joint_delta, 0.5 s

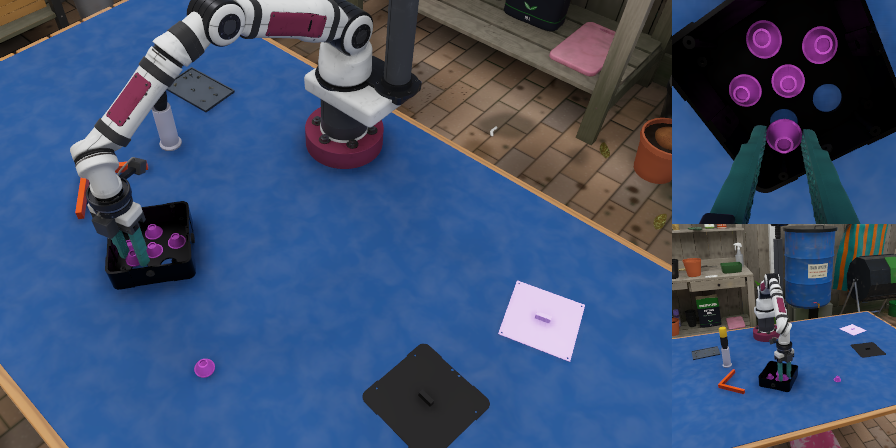R joints 5 58 67 -18 65 -40, 516 -46 46, 0 0 -100, -30 95 0, 32. Camera 776 697 961, -47 -44 -77, -68 73 0

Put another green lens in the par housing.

R500532499513459513494
